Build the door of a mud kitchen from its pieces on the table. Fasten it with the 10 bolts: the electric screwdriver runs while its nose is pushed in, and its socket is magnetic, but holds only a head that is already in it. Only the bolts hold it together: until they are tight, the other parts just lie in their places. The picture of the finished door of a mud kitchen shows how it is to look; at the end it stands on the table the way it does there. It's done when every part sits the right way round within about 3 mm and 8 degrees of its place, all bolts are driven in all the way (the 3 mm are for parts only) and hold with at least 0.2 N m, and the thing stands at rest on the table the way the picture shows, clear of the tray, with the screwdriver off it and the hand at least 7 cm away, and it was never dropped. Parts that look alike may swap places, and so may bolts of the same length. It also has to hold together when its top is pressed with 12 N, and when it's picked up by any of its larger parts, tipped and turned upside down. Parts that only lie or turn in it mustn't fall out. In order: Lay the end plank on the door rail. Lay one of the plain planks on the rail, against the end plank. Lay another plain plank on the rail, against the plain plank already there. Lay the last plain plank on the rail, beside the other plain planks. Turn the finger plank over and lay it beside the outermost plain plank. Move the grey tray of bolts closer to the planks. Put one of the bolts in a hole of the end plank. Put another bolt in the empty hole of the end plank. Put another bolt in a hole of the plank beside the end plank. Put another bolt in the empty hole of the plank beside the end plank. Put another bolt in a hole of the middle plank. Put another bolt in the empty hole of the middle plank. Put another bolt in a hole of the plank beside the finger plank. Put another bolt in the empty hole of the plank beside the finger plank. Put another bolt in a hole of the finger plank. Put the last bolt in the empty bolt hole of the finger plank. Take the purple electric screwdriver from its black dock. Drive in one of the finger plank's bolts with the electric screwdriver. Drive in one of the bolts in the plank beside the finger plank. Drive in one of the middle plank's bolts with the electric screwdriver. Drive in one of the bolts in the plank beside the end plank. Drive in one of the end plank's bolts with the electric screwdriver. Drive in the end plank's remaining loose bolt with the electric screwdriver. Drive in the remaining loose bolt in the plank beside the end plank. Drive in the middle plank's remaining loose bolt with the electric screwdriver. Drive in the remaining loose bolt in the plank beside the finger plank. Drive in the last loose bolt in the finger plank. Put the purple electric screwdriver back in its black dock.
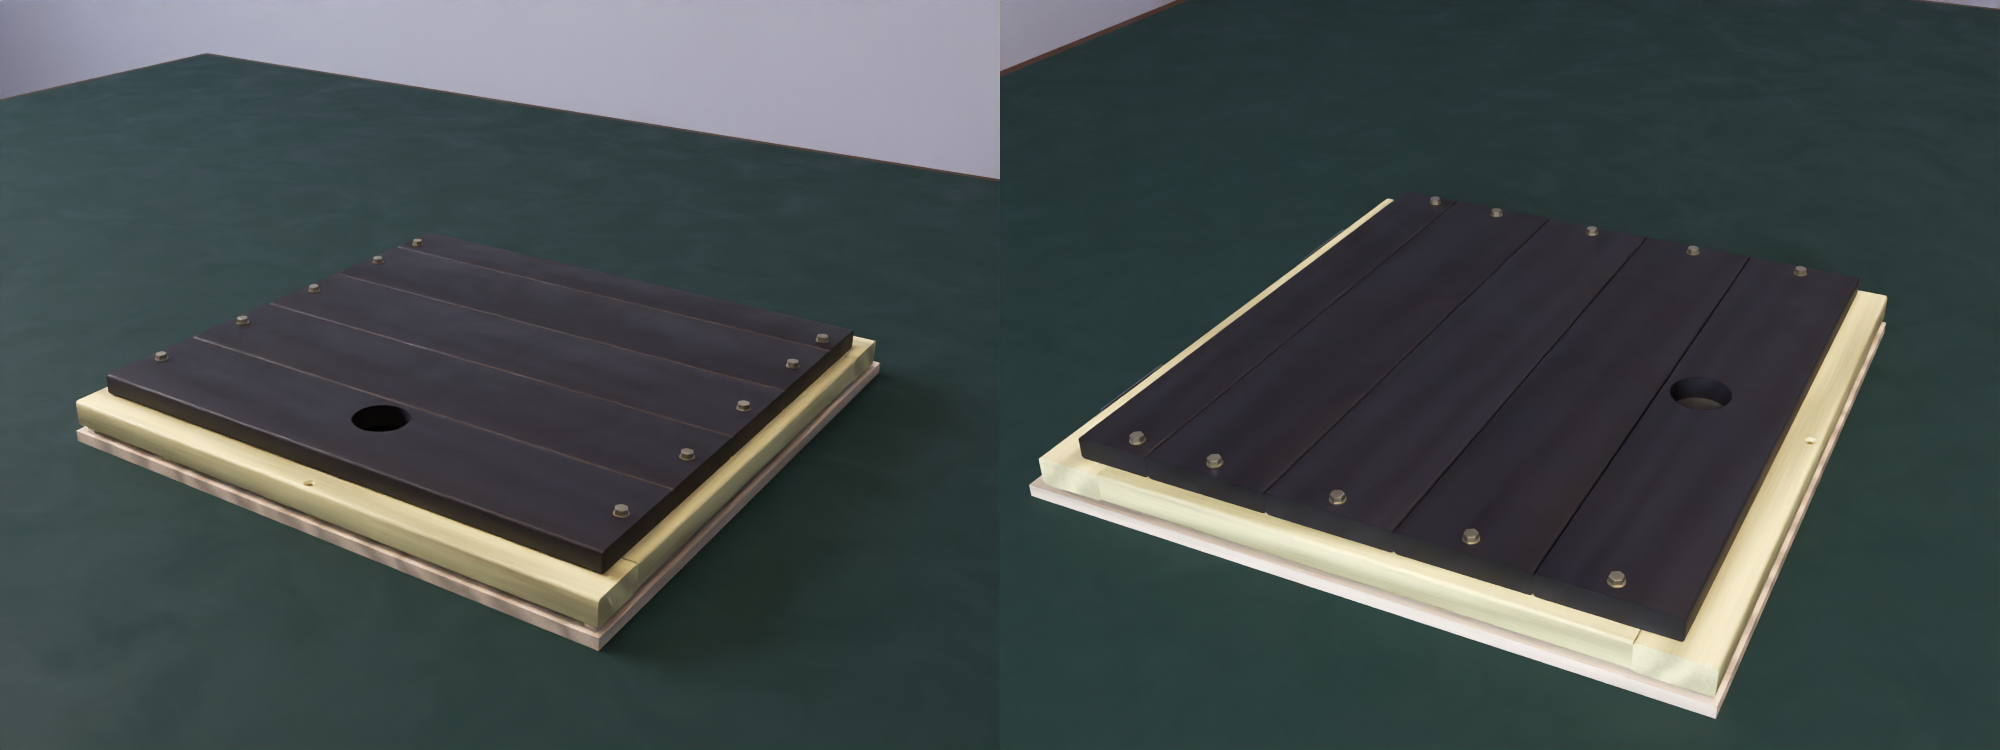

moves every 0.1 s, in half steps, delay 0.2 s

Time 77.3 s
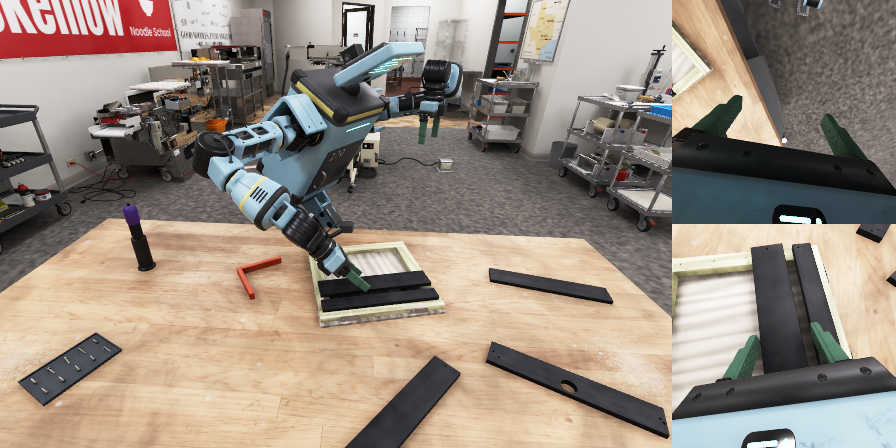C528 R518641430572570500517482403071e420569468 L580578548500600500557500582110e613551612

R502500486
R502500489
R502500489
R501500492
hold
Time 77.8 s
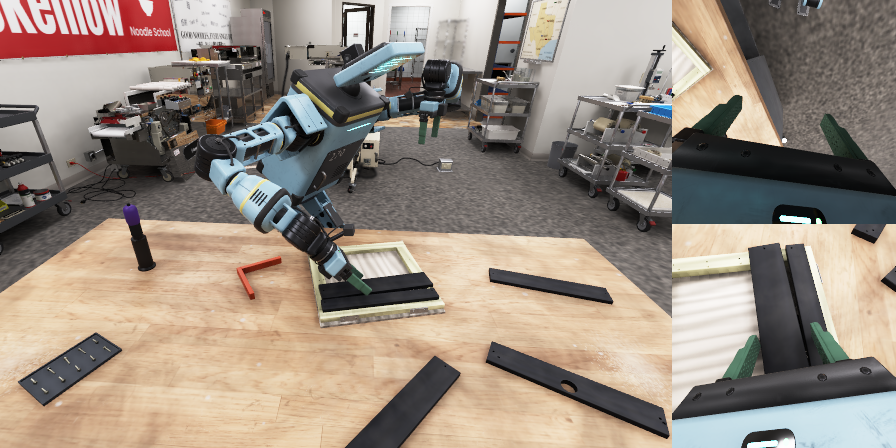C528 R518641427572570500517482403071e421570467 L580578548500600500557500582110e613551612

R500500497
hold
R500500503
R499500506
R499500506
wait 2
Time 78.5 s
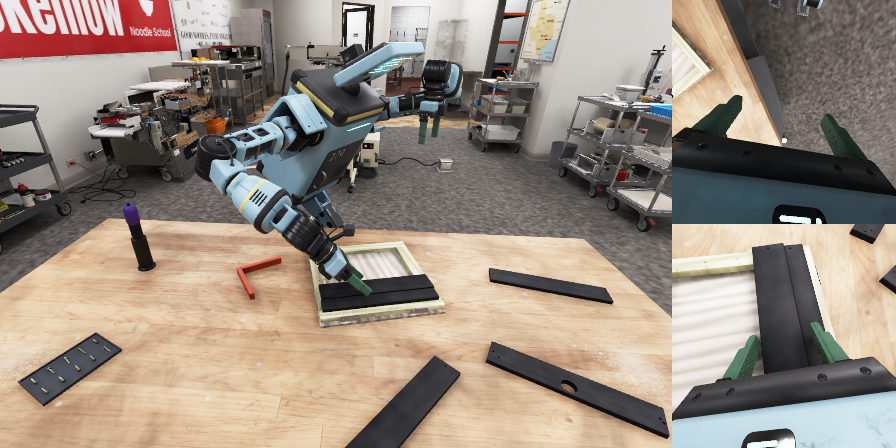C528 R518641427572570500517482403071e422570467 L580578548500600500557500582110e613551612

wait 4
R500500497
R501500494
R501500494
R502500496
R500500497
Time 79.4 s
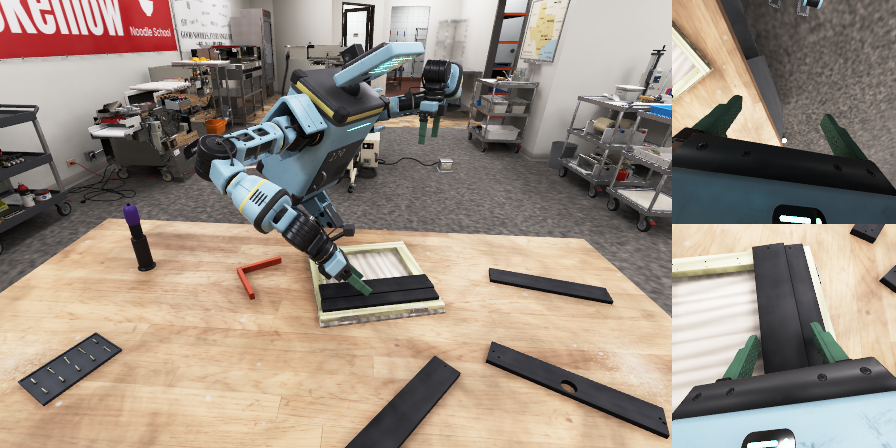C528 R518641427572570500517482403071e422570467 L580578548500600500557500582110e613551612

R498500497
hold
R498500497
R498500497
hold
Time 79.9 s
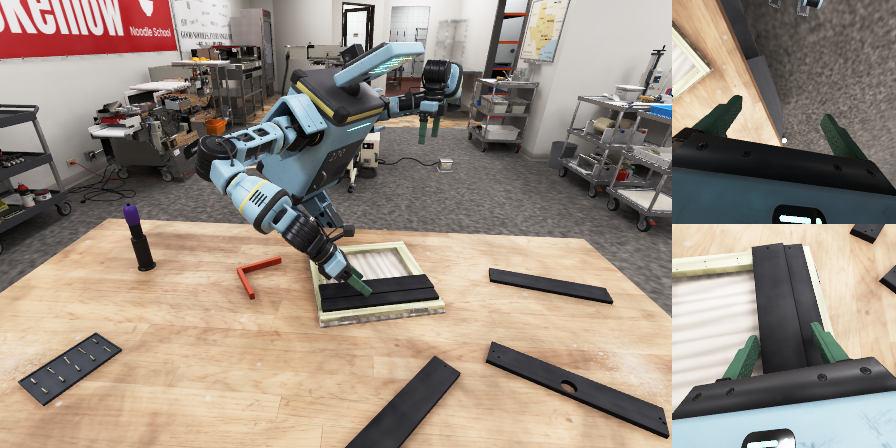C528 R518641426572570500517482403072e422571467 L580578548500600500557500582110e613551612

R497500500
R496500505
R498500507
hold
hold
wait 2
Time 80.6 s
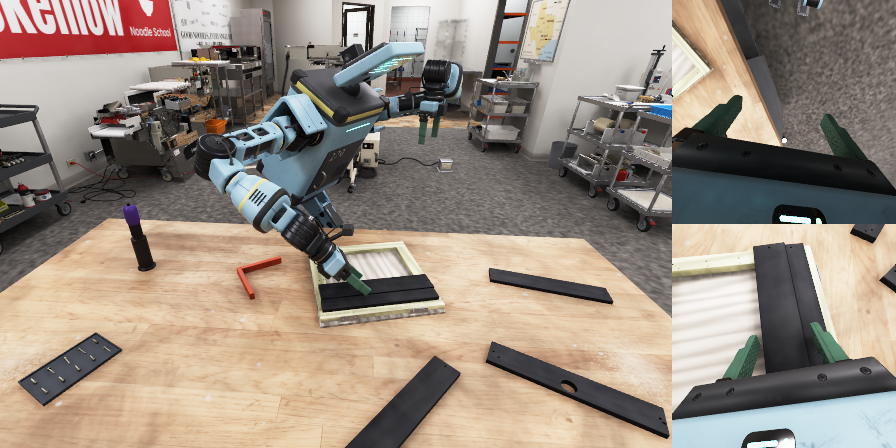C528 R518641427572570500517482403071e421570468 L580578548500600500557500582110e613551612

hold
hold
R500500497
R501500494
R501500492
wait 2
R499500496
R498500497
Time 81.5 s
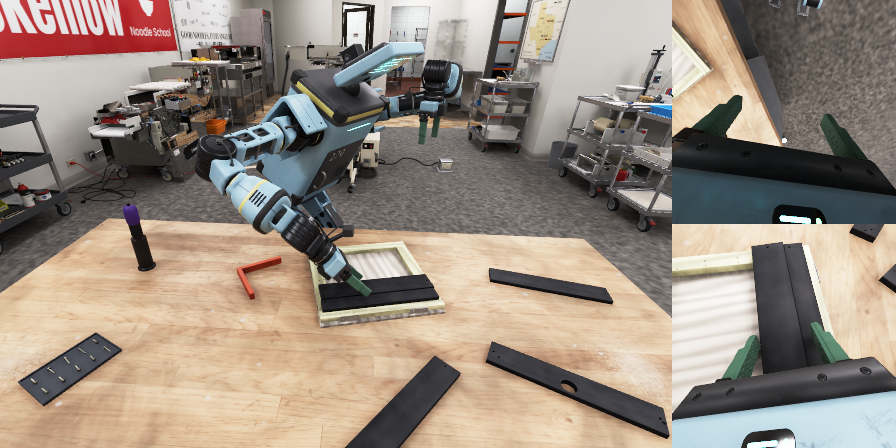C528 R518641426572570500517482403072e422570467 L580578548500600500557500582110e613551612

hold
R498500497
hold
R497500500
R495500504
R496500505
R499500506
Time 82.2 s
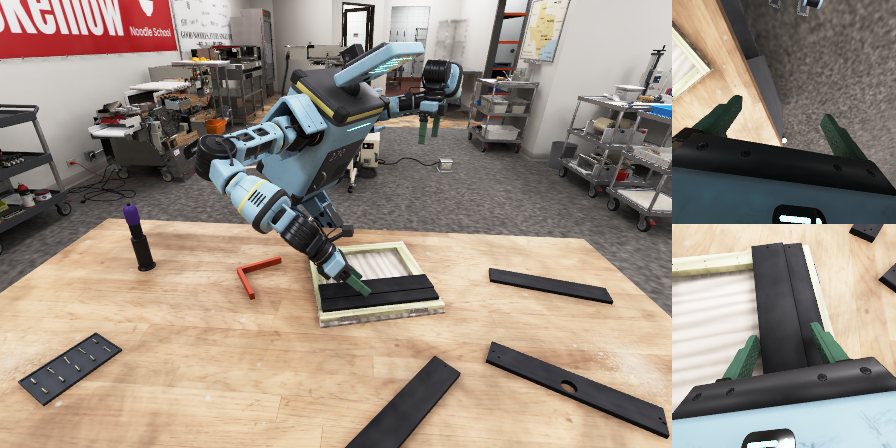C528 R518641426572570500517482403071e421570467 L580578548500600500557500582110e613551612

hold
hold
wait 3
R500500497
R501500494
R502500493
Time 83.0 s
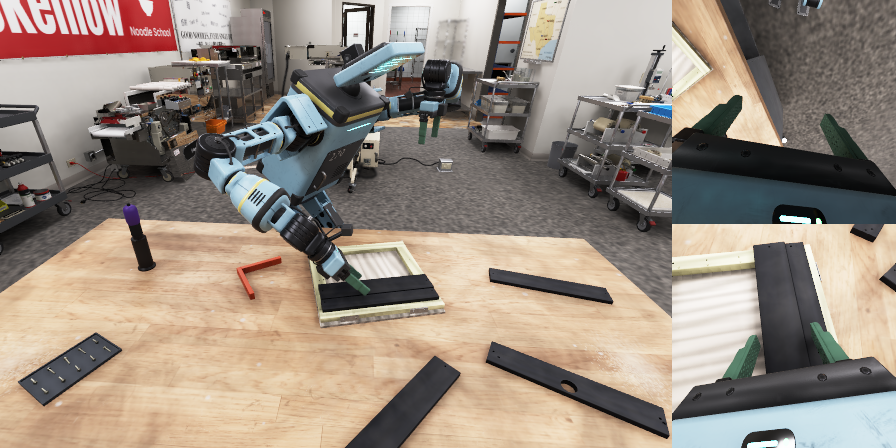C528 R517641427572570500517482403071e421570468 L580578548500600500557500582110e613551612

R501500494
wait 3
R499500496
hold
R498500497
R497500500
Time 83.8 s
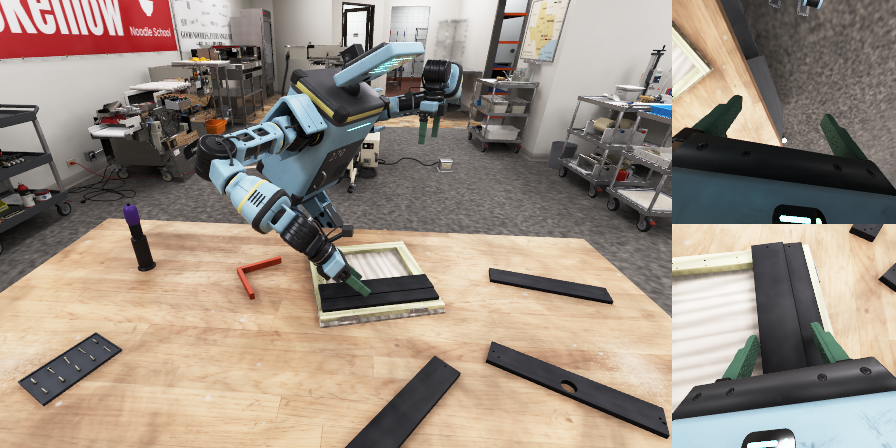C528 R517641426572570500517482403072e421570467 L580578548500600500557500582110e613551612

R497500502
R499500506
R499500506
R500500503
hold
hold
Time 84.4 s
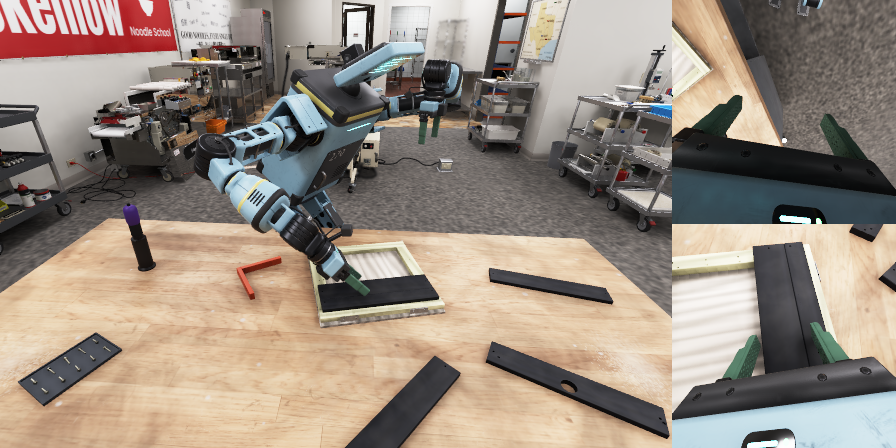C528 R517641427572570499517482403071e421570468 L580578548500600500557500582110e613551612

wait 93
R500496500
R500492500
R500480500
R501468502
R506458505502502503500
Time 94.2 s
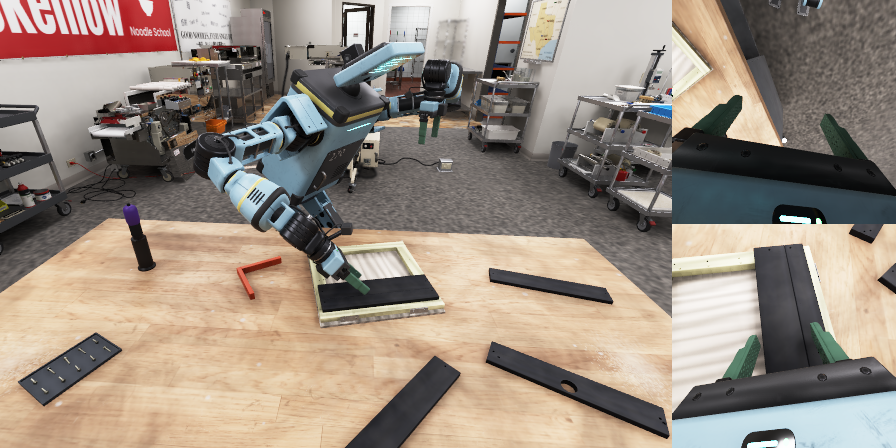C528 R517639427572570500517482403071e421569468 L580578548500600500557500582110e613551612

R516452511504504509509
R526456515506508515500
R537466519510512520513
R550480523513516528500
R559492525514520532500
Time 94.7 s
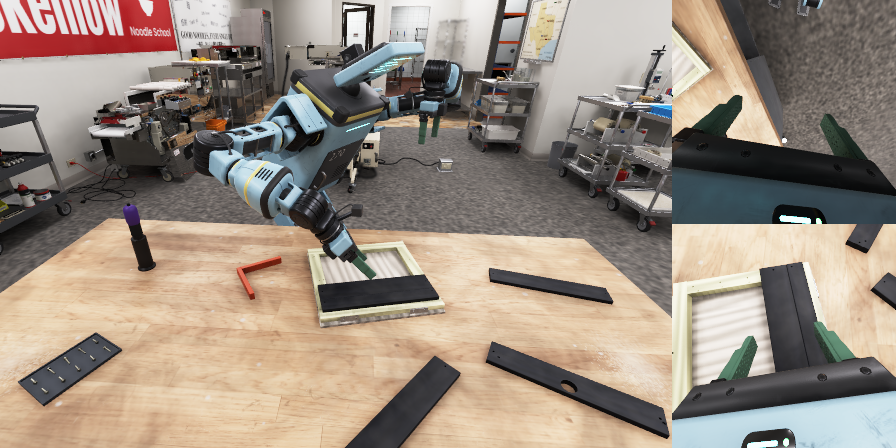C528 R521628430566575499514487402086e420567468 L580578548500600500557500582110e613551612

R563504527514522535500
R564510529512524536500e602558466
R566514531511526537500
R564516532509526538500
R561522531509526538500
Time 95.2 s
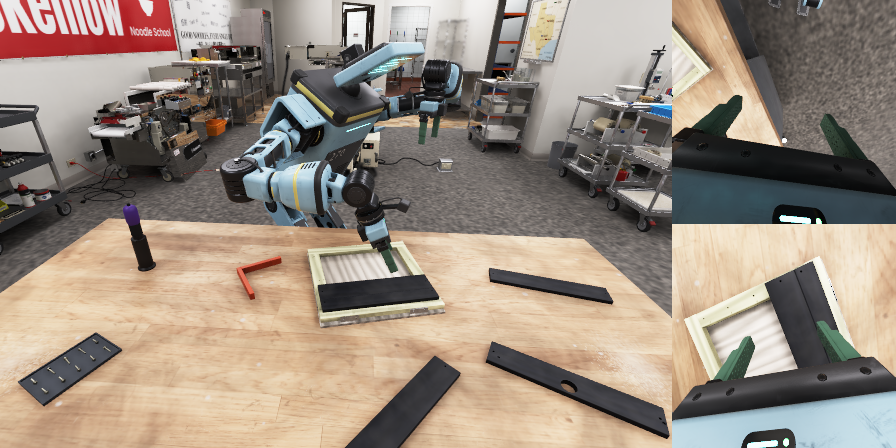C528 R538628437540592500496501400087e439582460 L580578548500600500557500582110e613552612

R560524530505524536500
R552522529504522532500
R544518525502518526500
R530514517502512519500
R520508510500508513500
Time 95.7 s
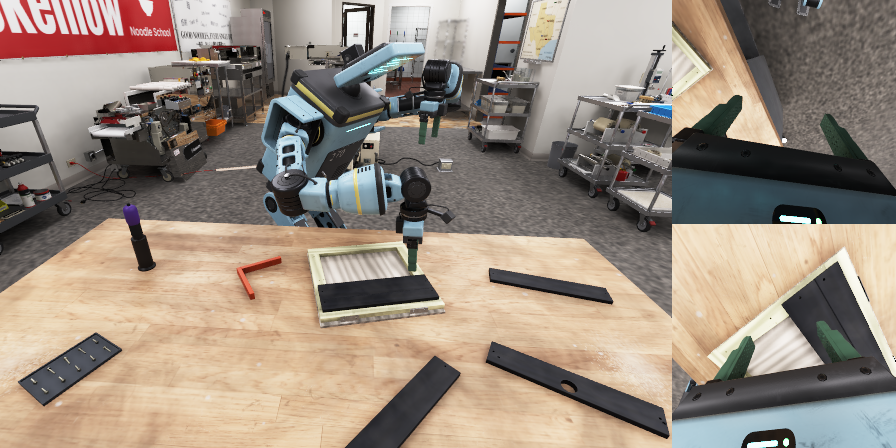C528 R553633445508600500473503404087e471590458 L580578548500600500557500582110e613552612

R511504504
R504502502498502501500
hold
hold
hold
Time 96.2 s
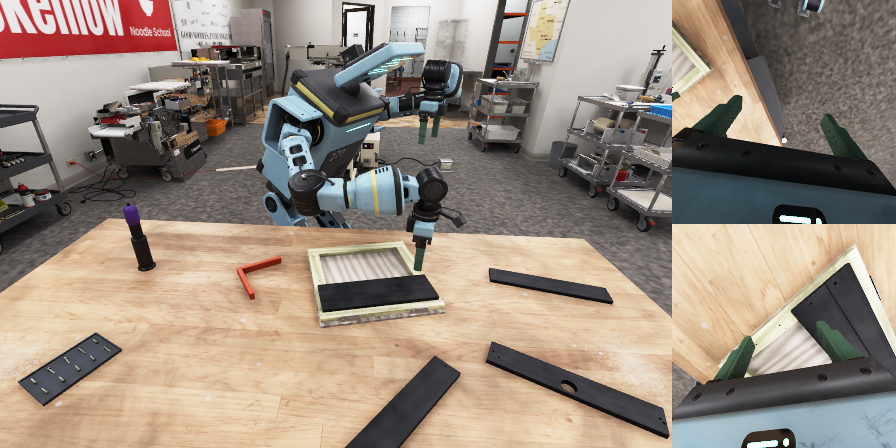C528 R557635447500600500468500405087e482590459 L580578548500600500557500582110e613552612

B501501500
B507504500
B516509500
B526514500
B534520500
B542524500
B548527501
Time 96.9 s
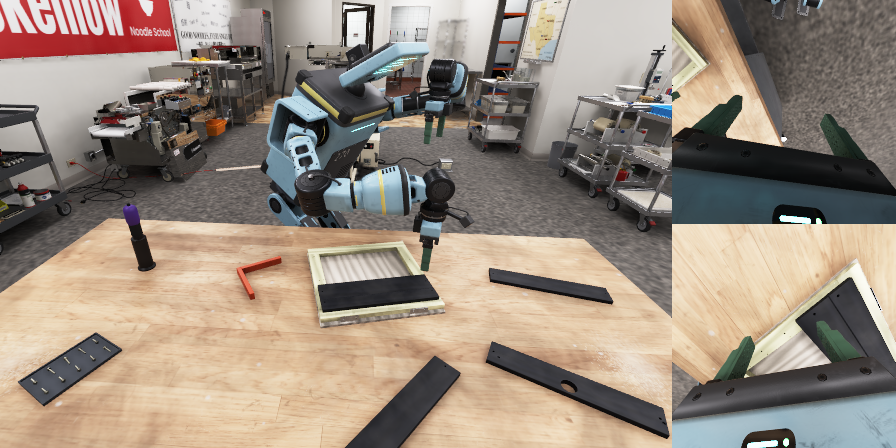C528 R564635447500600500468500405087e489590459 L587577548500600500557500582110e620552611

B553530501
B556532500
B558533500
B558533500
B556533500
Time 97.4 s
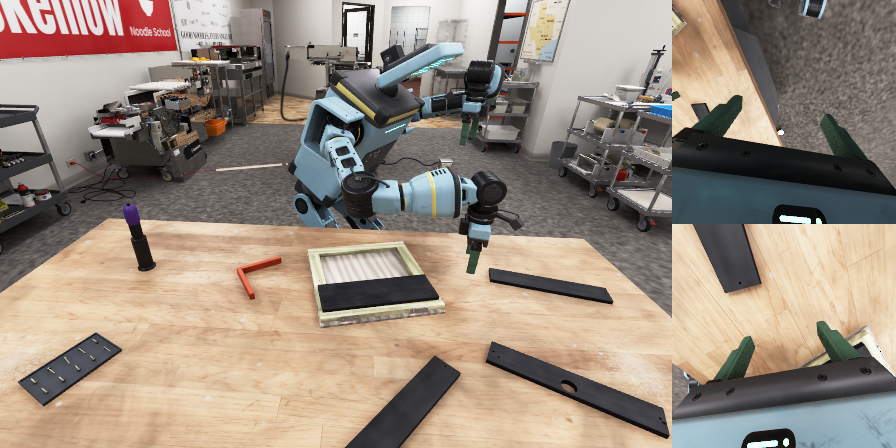C528 R595635444500600500468500405087e520590456 L618578545500600500557500582110e650552609

B553531500
B549528501
B544525501
B537521500
B529516500
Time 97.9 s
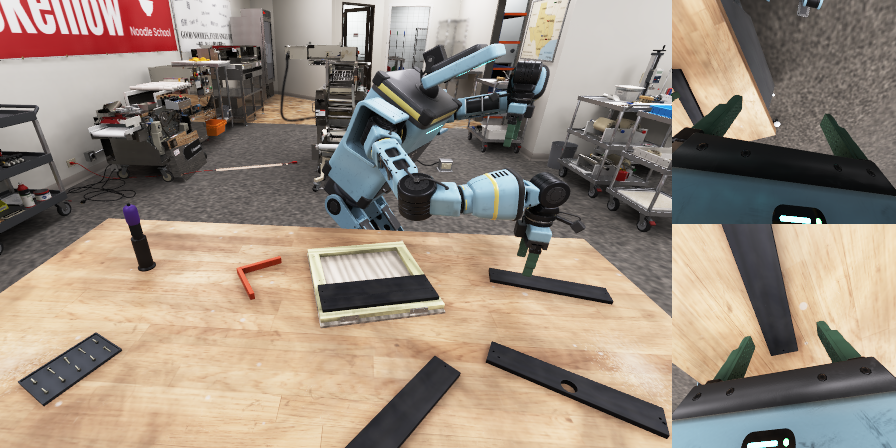C528 R630635441500600500468500405087e554590453 L653578542500600500557500582110e684552606

B520511500
B510506500
hold
hold
hold
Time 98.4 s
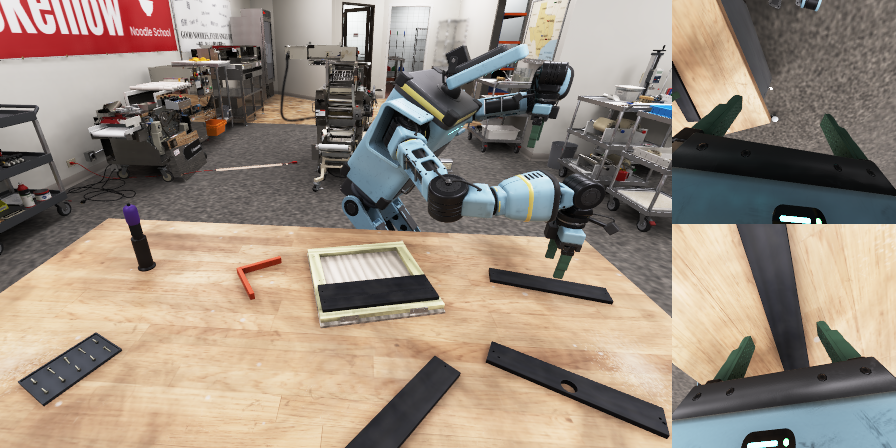C528 R646635440500600500468500405087e570590452 L669578541500600500557500582110e701552605

hold
hold
hold
hold
hold
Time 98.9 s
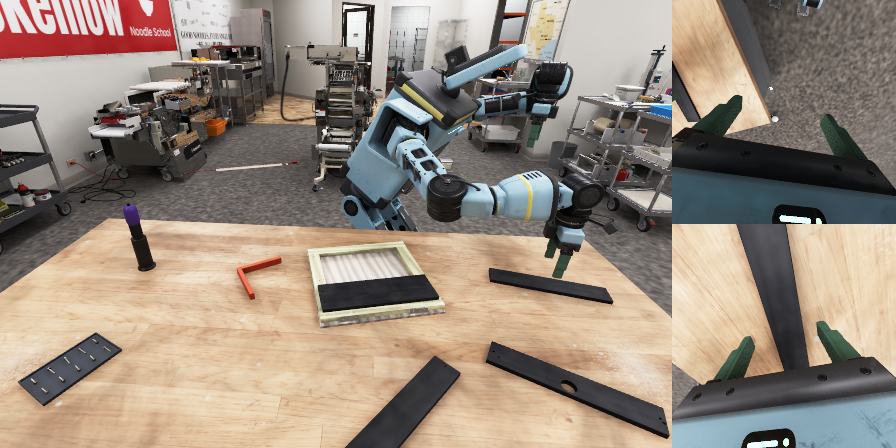C528 R646635440500600500468500405087e570590452 L668578541500600500557500582110e700552605

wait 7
R500504500
R500512500500500500503
R499522498
R499532498500500500491
R497540500
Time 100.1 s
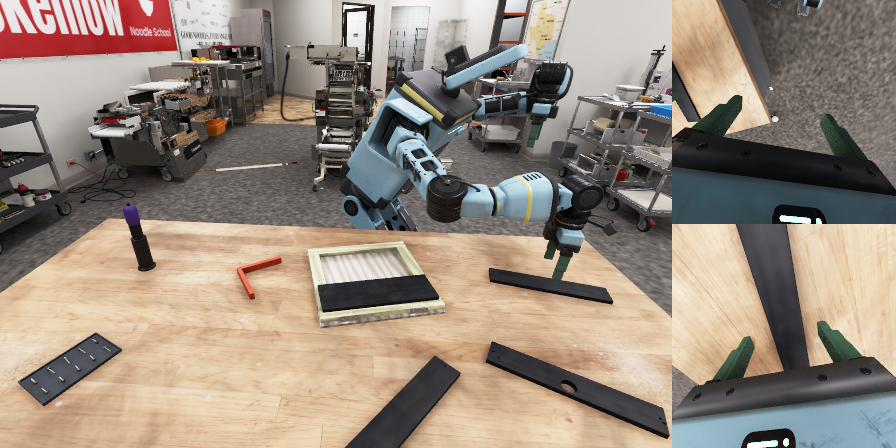C528 R646637440500600500468500405090e570591452 L668578541500600500557500582110e700552605

R497544500
R499540498
R500534500
R500522500
R500514500
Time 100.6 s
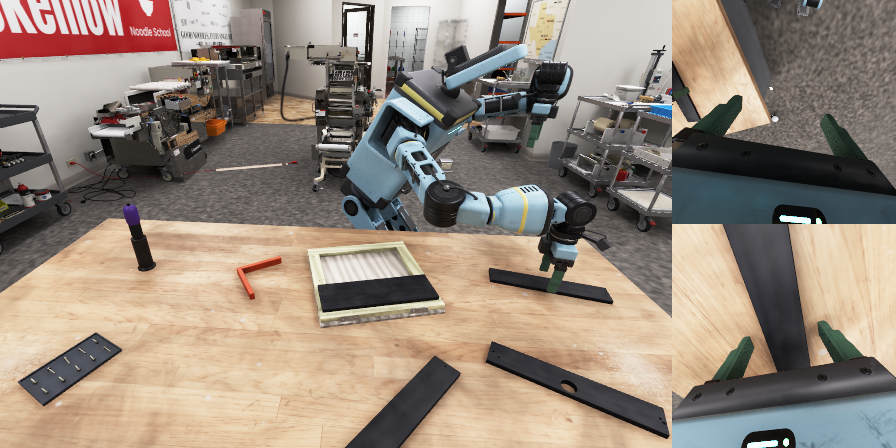C528 R645647440500600500468500405089e569595453 L668578541500600500557500582110e700552605

R500508500
hold
hold
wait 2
R500500500500500500460
R500500500500500500460
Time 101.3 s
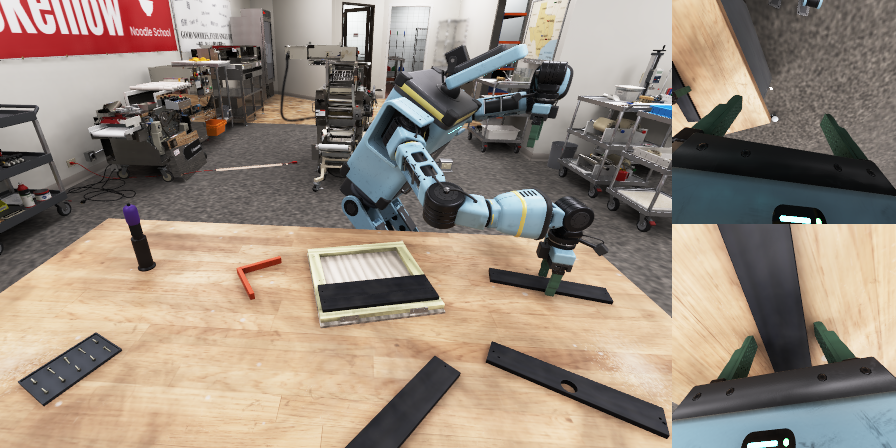C528 R645650440500600500468500405080e569596453 L668578541500600500557500582110e700552605

R500500500500500500469
hold
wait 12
R500494500
R500488500
R499474498
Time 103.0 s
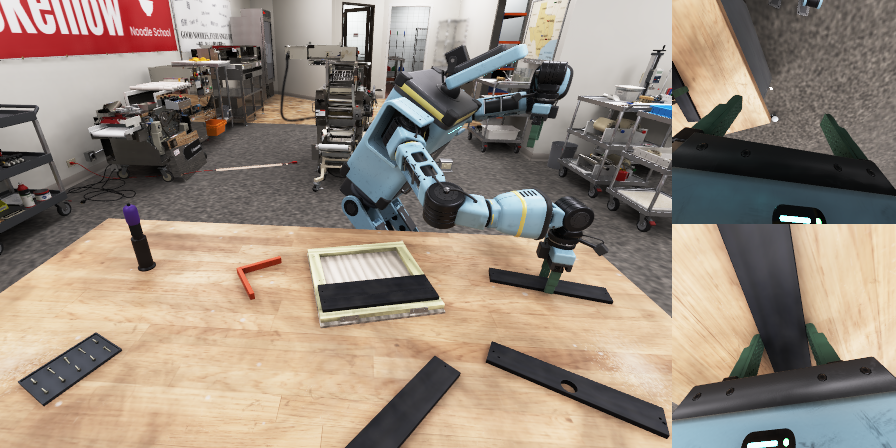C528 R645650440500600500468500405059e569596453 L668578541500600500557500582110e700552605

R497462500
R488450501500498500500
R474444502500496500500
R455444504502494499500
R438450504500494500500
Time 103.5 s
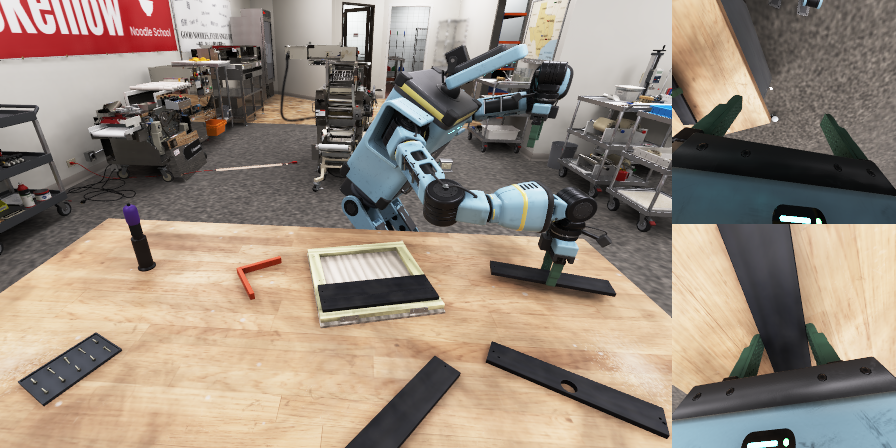C528 R644642440500600500469500405059e568593452 L668578541500600500557500582110e700552605

R419460506500492500500
R405470507501490502500
R396478506501488502500
R395482507501488502500
R395486507503488500500
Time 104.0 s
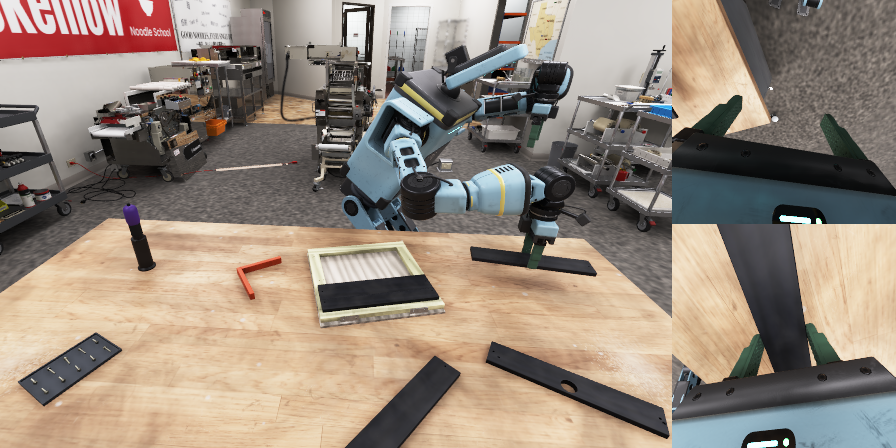C528 R626630441501600499475500403059e550587449 L668578541500600500557500582110e700552605

R395488507503488500500
R393490508500488500500
R393492508500488500500
R393494508501488502500
R393496508501488502500
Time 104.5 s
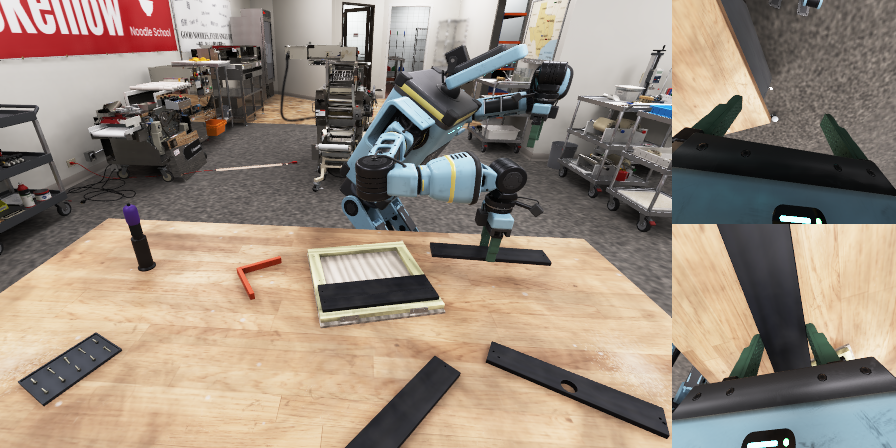C528 R597626443501600500487500401059e521576454 L668578541500600500557500582110e700552605

R395500507500488500500e418430567
R395502507500488500500
R395504507500488500500
R395506507501488502500e444448575
R395510507501490502500
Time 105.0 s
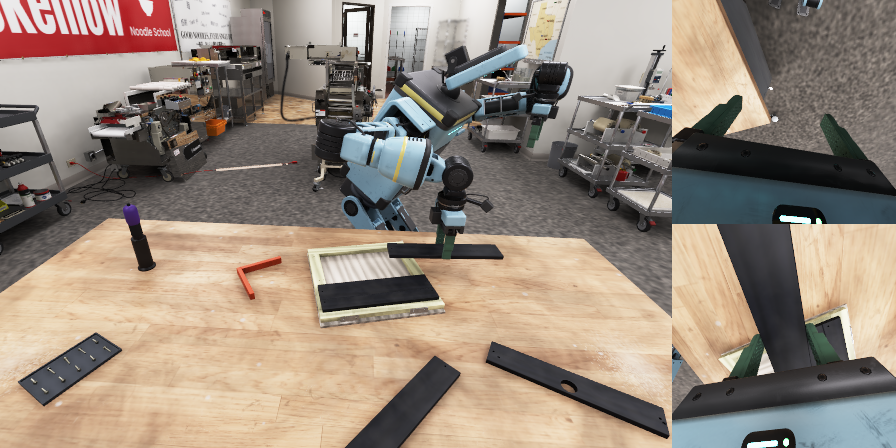C528 R568626445500600500498500400059e497557471 L668578541500600500557500582110e700552605

R395514507500490500500
R398516507500488500500e464472572
R402516506500488500500
R415514507500492500500
R432512506500494500500
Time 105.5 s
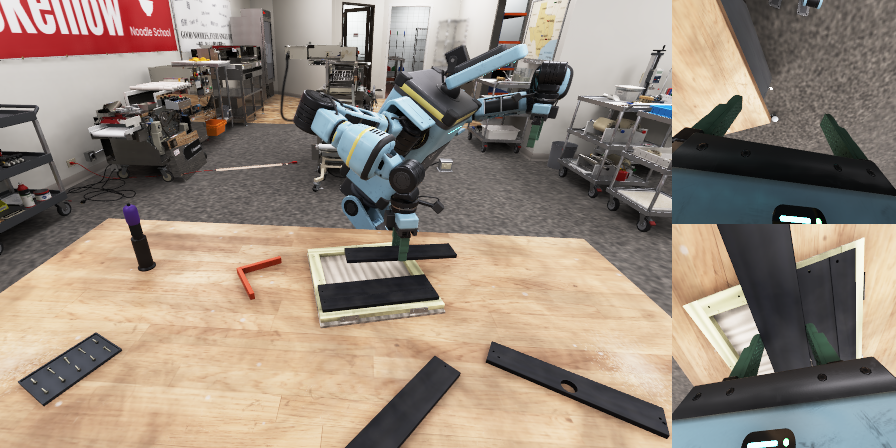C528 R540629447501600500509500400059e484545492 L668578541500600500557500582110e700552605

R452510503501494502500
R468508501
R484504499e494506509
hold
hold
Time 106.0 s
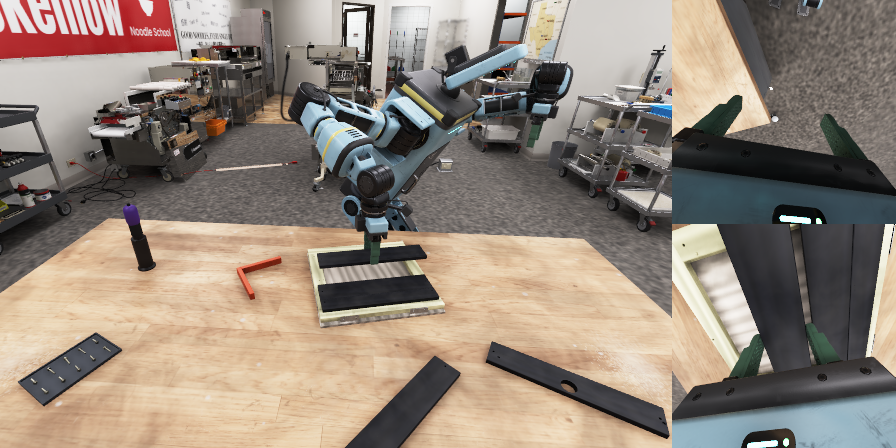C528 R523633448500600500516500401059e480542501 L668578541500600500557500582110e700552605

hold
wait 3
R500502500
R500510500
R499518498
R498524497
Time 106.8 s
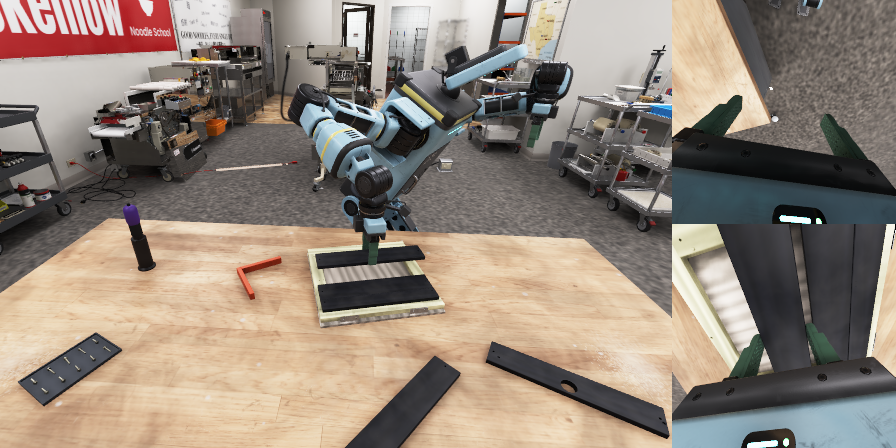C528 R522633448500600500515500401059e480543502 L668578541500600500557500582110e700552605

R499526498
R497526500498500501500
R499522498
R500514500
R500508500
